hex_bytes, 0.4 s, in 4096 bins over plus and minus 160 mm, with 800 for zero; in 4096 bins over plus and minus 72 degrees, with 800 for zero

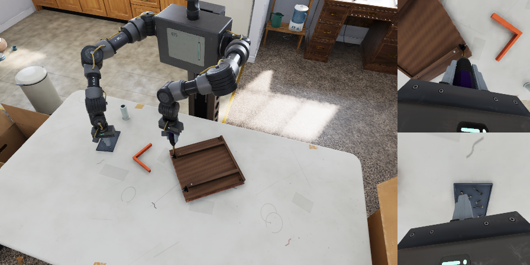R -486 1124 872, 0 100 0, -99 0 -13, 0. L -120 995 804, 0 100 0, -89 0 45, 34. Base. Camera 1166, 1 76 65, 100 -1 0

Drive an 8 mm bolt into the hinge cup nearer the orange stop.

800800800800800800FEB7FD7F5819800800800FF5800800800
